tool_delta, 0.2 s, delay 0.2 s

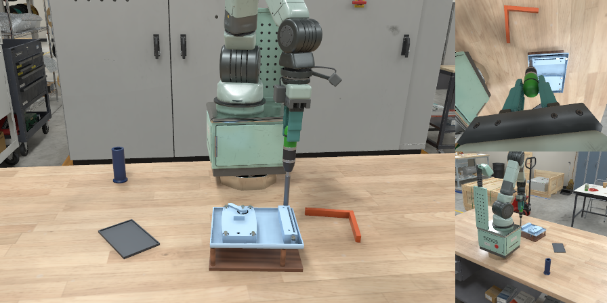R 153 301 929, -2 100 0, 12 1 -99, 31. Camera 573, 0 35 94, 100 -1 0

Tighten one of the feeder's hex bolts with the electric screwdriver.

R500501505500500500469
